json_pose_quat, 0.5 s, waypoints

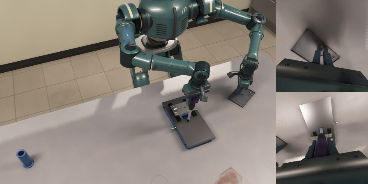R 516 -69 191, -6 1 -100, 1 -100 -1, 34. L 428 307 17, 0 -1 -100, -83 55 0, 11. Base. Camera 1119 -560 1091, -62 23 -75, 35 94 0
{"right": {"position": [0.516, -0.069, 0.191], "rotation": [0.003, -1.000, -0.005, 0.030], "gripper": 0.034}, "left": {"position": [0.428, 0.307, 0.017], "rotation": [0.004, 0.473, -0.881, 0.004], "gripper": 0.011}, "base": [0.000, 0.000, 0.000]}

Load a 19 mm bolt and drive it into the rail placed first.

{"right": {"position": [0.516, -0.070, 0.184], "rotation": [0.001, -0.999, -0.005, 0.035], "gripper": 0.000}, "left": {"position": [0.428, 0.307, 0.015]}}
